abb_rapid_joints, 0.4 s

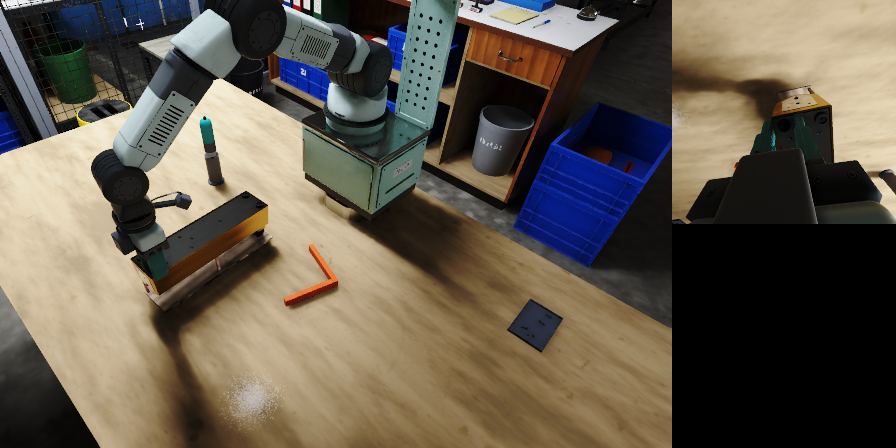R joints -5 56 -11 80 13 45 -10, 575 -44 128, 0 0 -100, 0 -100 0, 30. Camera 754 585 790, -55 -48 -68, -69 72 4
MoveAbsJ [-5.2,55.9,-10.8,80.3,12.7,45.2,-10.1], vmax, fine, tool0;
g_MoveTo 30.1;

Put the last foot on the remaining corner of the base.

MoveAbsJ [-5.4,55.4,-10.9,80.6,12.6,45.3,-10.0], vmax, fine, tool0;
g_MoveTo 32.8;
